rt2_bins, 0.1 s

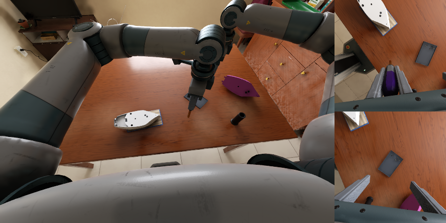R 604 -284 248, 0 0 -100, 92 -39 0, 123. L 403 -142 264, 0 -1 -100, 92 -40 0, 29. Base. Camera 123 -6 698, 50 -5 -86, -9 -100 0

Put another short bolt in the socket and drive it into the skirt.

0 128 128 128 128 128 128 10 128 128 128 128 128 128 255 128 142 128
